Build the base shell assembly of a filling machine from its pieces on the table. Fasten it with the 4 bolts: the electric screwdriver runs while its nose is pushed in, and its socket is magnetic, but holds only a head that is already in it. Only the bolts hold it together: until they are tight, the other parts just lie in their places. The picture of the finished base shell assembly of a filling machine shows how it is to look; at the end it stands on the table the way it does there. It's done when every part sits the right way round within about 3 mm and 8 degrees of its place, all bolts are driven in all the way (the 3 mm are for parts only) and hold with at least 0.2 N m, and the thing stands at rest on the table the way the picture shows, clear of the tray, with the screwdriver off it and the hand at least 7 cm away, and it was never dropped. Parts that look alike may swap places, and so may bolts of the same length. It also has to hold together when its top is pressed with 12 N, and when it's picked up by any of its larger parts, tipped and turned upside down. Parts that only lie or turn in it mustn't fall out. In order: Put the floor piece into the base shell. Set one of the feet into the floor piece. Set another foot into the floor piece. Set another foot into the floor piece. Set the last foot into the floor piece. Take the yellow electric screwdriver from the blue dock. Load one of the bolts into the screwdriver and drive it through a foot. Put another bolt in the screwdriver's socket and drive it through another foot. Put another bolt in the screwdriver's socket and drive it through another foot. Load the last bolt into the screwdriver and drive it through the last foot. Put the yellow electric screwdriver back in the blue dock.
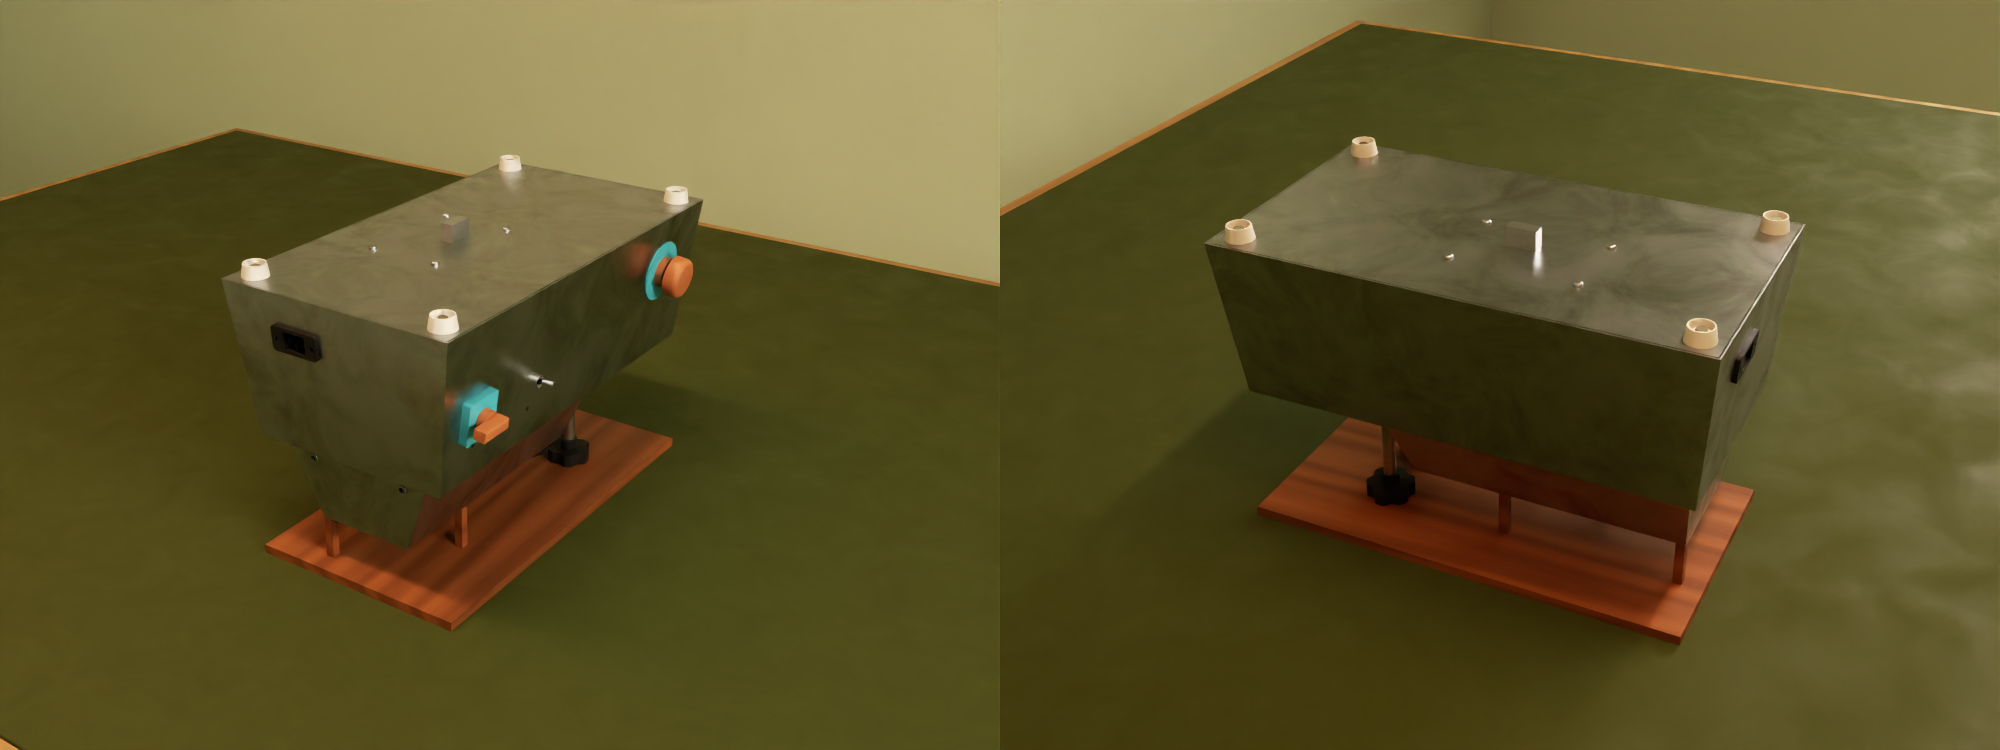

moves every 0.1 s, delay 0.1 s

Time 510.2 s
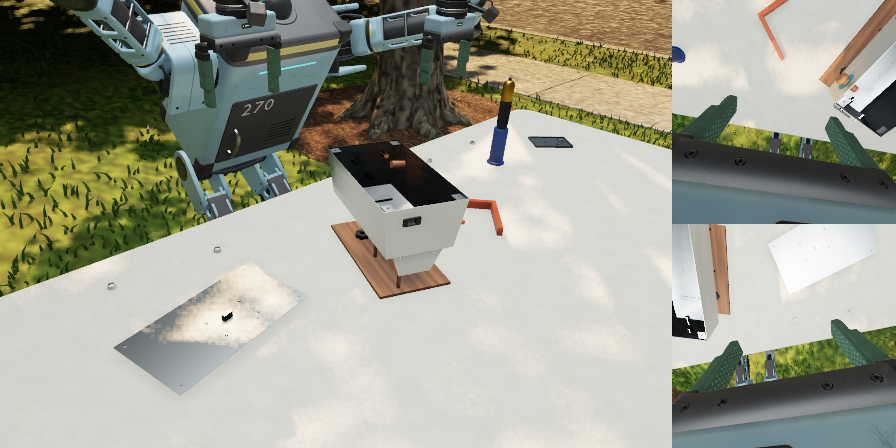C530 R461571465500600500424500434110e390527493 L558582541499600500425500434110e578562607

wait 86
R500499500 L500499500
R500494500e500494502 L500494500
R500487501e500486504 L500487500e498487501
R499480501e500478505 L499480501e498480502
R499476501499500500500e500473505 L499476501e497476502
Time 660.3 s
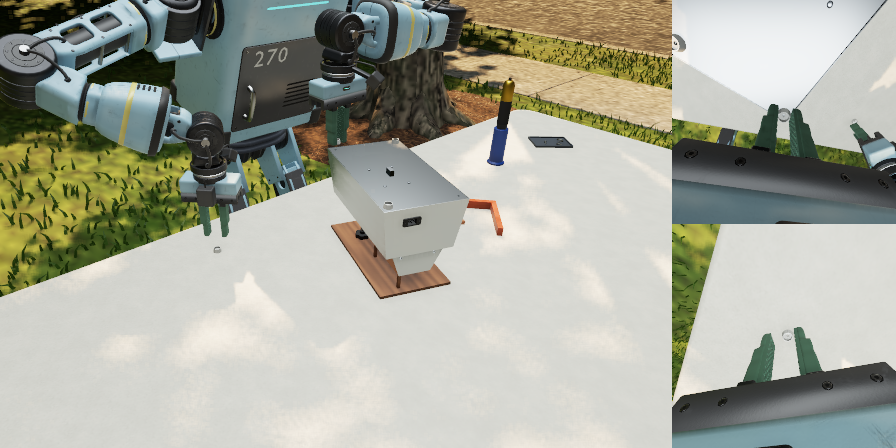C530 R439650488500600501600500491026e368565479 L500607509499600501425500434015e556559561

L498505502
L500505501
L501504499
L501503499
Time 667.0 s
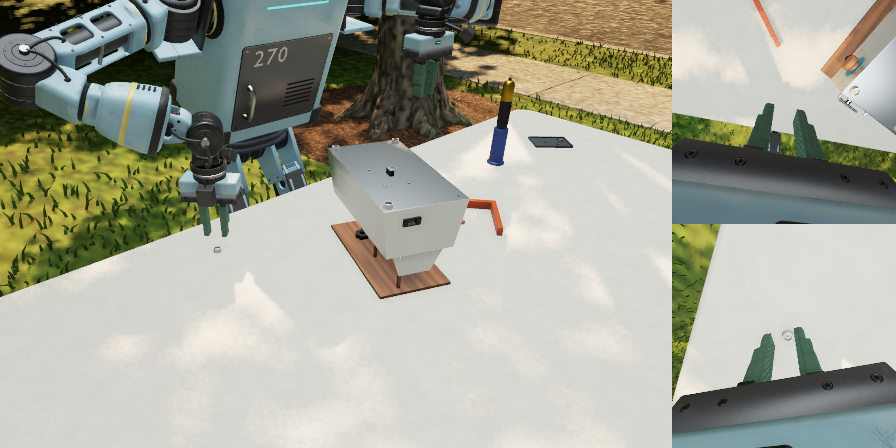C530 R439650488500600501600500491026e368565479 L553592548499600500425499434025e591554613

L543493532
L543493531
L539493527
L532493524
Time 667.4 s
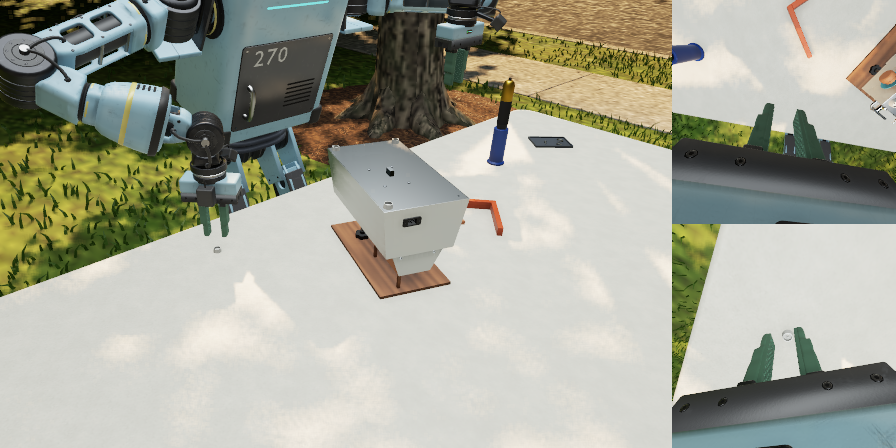C530 R439649488500600501600500491026e368565479 L571588562499600500425499434025e593553634

L523495518
L516496513
L509498507
hold
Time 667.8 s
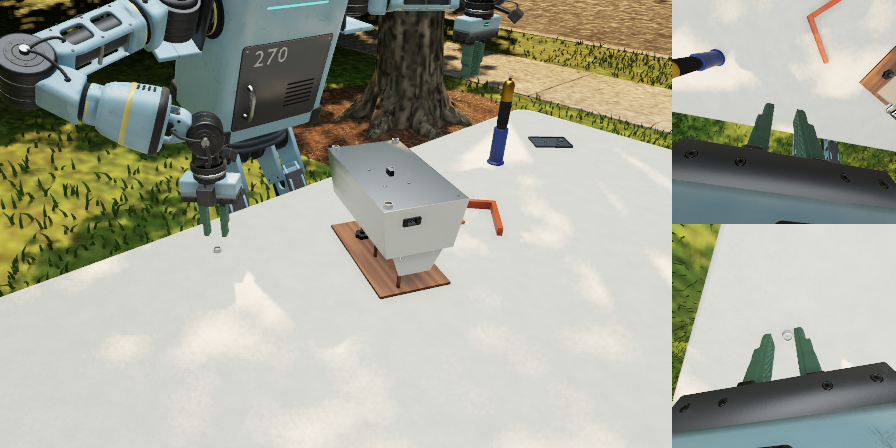C530 R439649488500600501600500491026e368565479 L579587568499600500425499434025e592552641

L501500500
hold
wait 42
R500501499
R500503498
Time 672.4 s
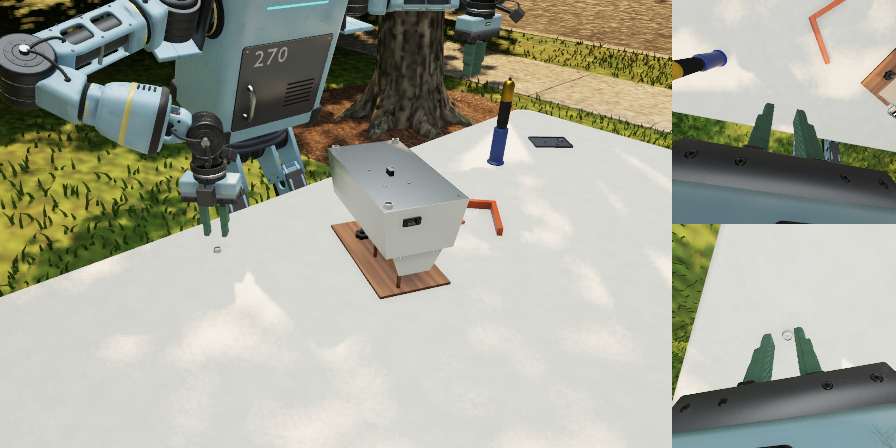C530 R439650488500600501600500491026e368565479 L579587568499600500425499434025e592552641

R500505498
R499505497
R499504497
R500504496
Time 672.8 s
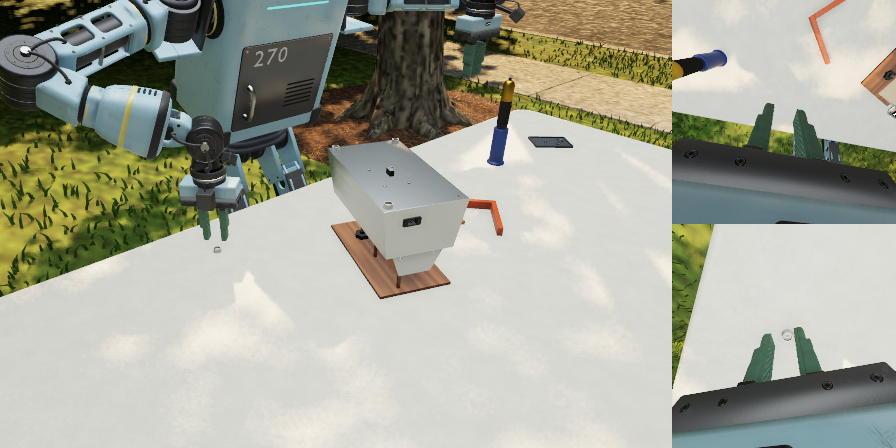C530 R438652487500600501600500491026e368565479 L579587568499600500425499434025e592552641

R500504496
R500504497
R500504497
R500504497
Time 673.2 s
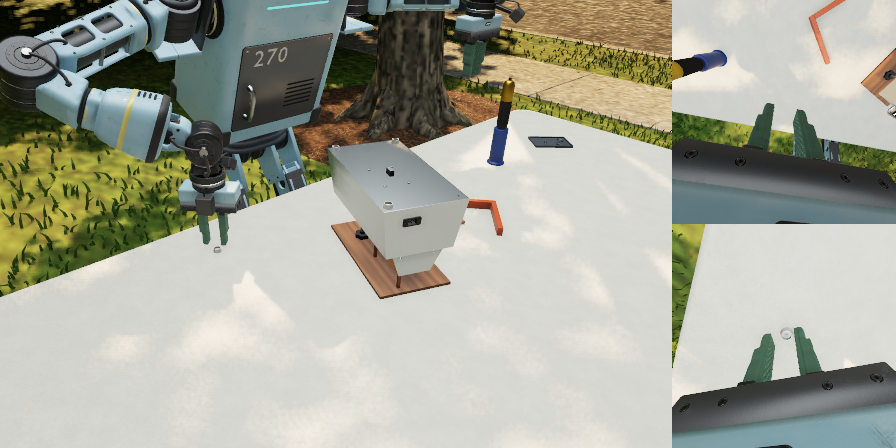C530 R438653485500600501600500491026e369566478 L579587568499600500425499434025e592552641

R500505497
R500505497
R500504498
R500504500
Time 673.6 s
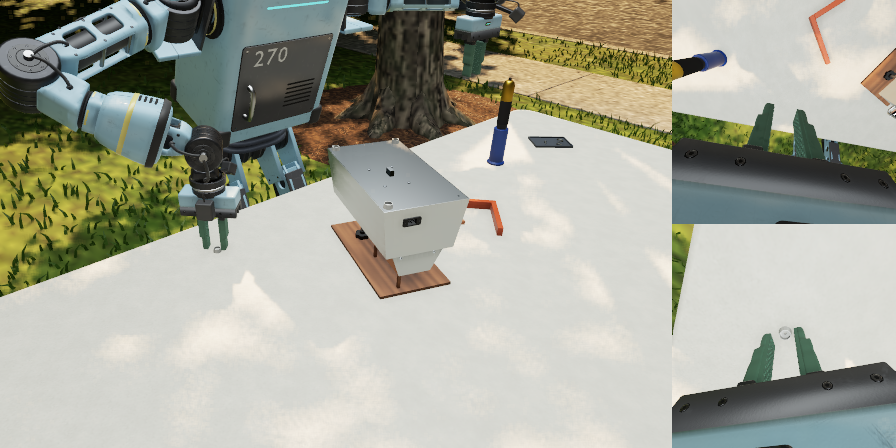C530 R438655484500600501600500491026e369567478 L579587568499600500425499434025e592552641

R500504501
R500503501
R500502501
R500502501
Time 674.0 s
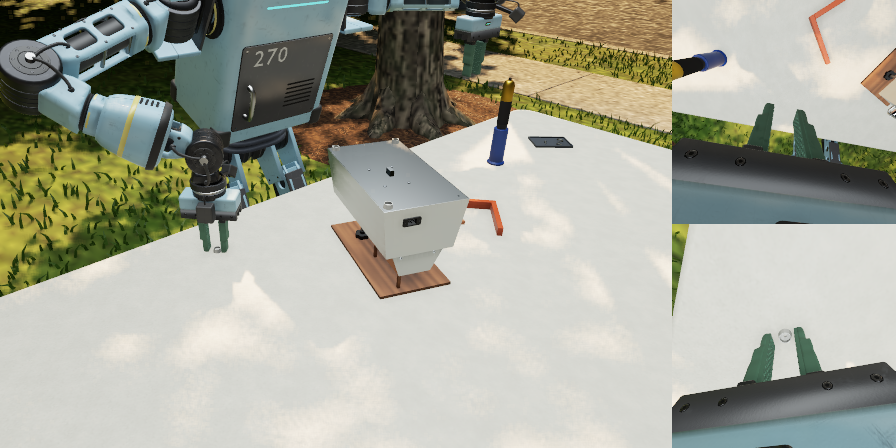C530 R438657484500600501600500491026e370567478 L579587568499600500425499434025e592552641

hold
R501502500
R501502500
R500502500
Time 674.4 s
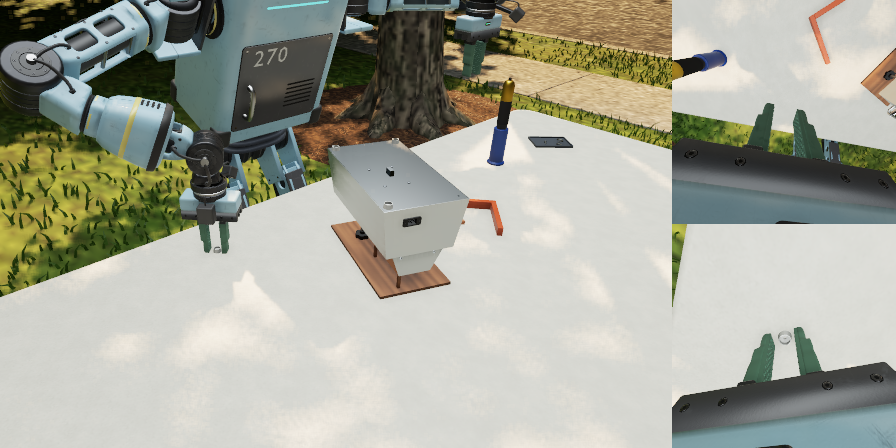C530 R439658485500600501600500491026e370568478 L579587568499600500425499434025e592552641

R500502500
R500500500
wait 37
R500500500500500500497
hold
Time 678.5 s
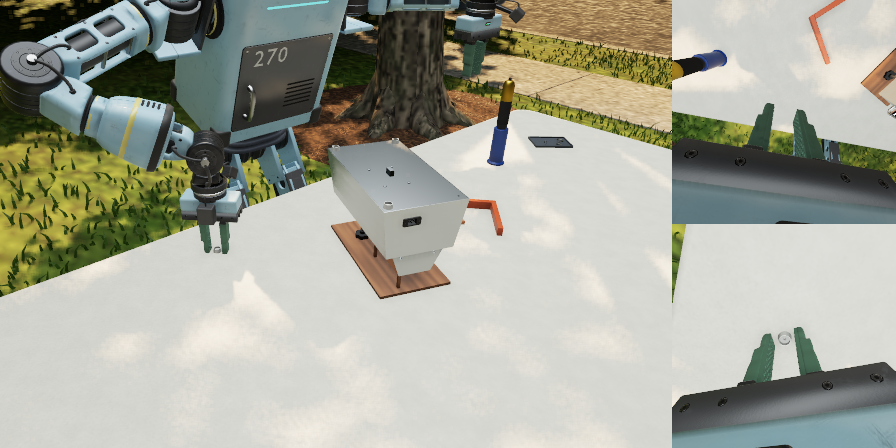C530 R439658485500600501600500491025e370568478 L579587568499600500425499434025e592552641

R500500500500500500497
R500500500500500500497
hold
R500500500500500500497
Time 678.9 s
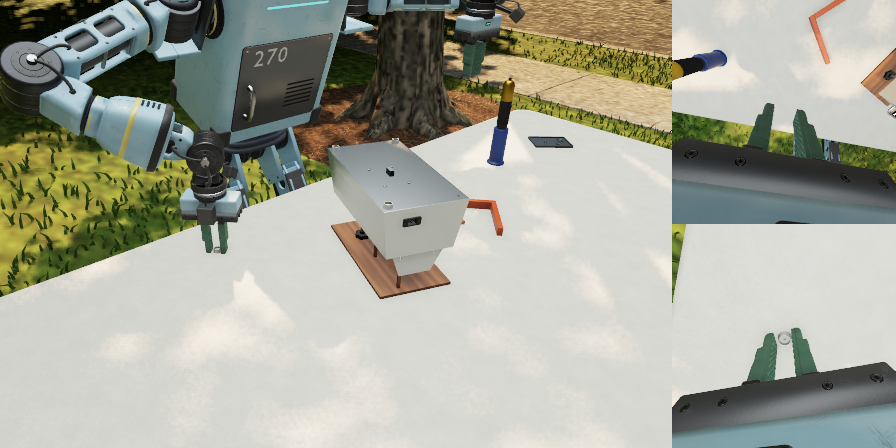C530 R439658485500600501600500491020e370568478 L579587568499600500425499434025e592552641

hold
R500500500500500500497
hold
R500500500500500500497
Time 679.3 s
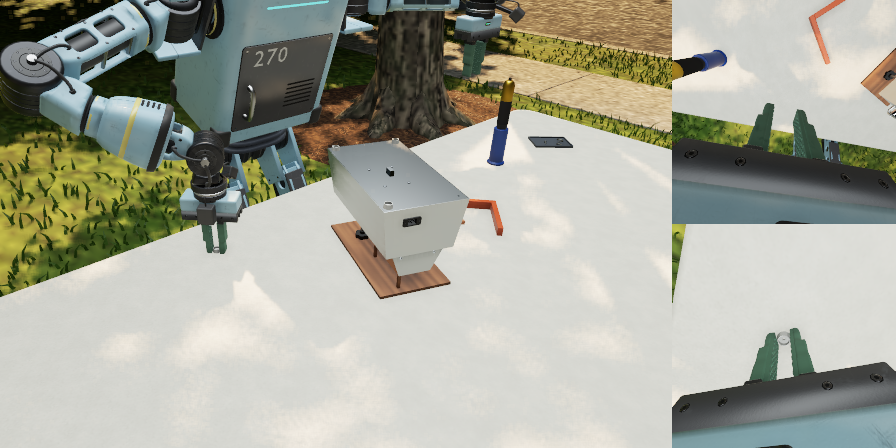C530 R439658485500600501600500491016e370568478 L579587568499600500425499434025e592552641

R500497500
R500488499500500500497
R501478495
R503470487
R505467477
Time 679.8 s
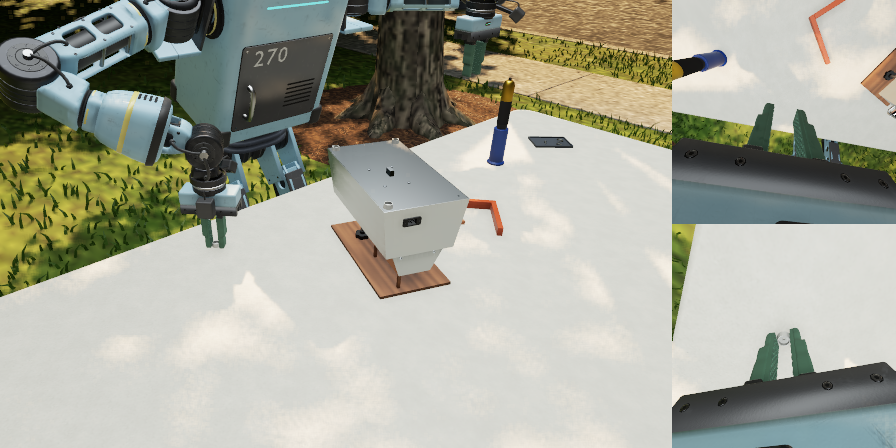C530 R439651483500600501600500491016e368564478 L579587568499600500425499434025e592552641

R508470466
R510474458
R510476456
R509474456
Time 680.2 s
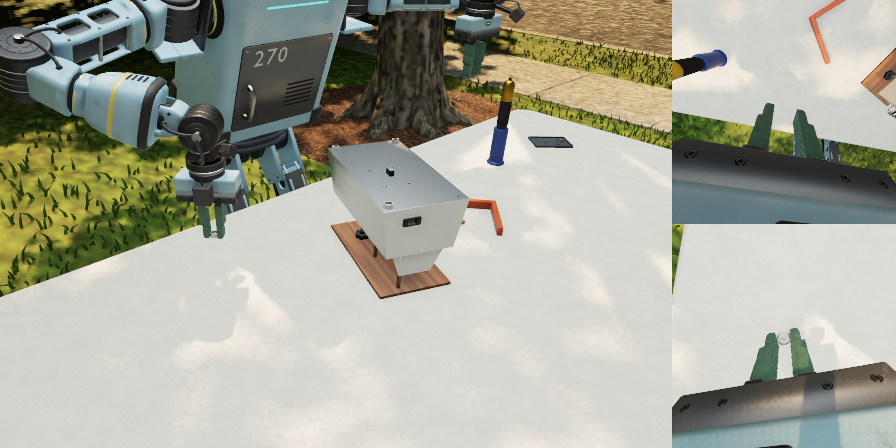C530 R443638467500600501600500491016e370561477 L579587568499600500425499434025e592552641

R509474457
R510475457
R510476458
R510477457e520495489
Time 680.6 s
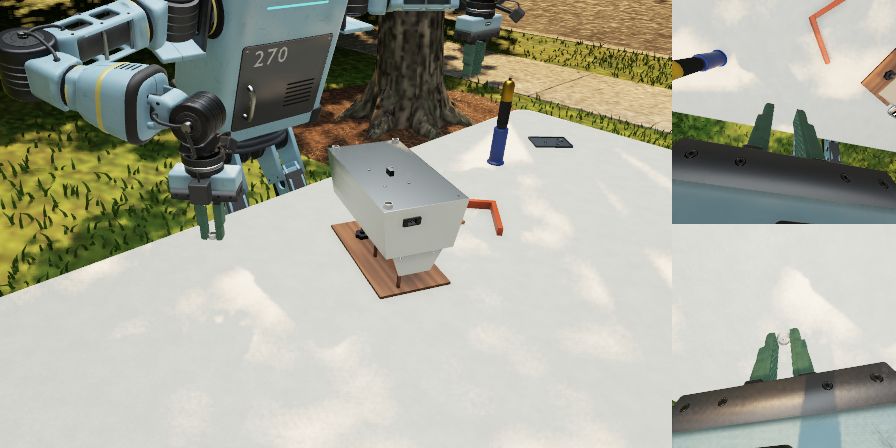C530 R447627448500600501600500491016e376560473 L579587568499600500425499434025e592552641

R510477457
R511475457
R511475458
R510474457
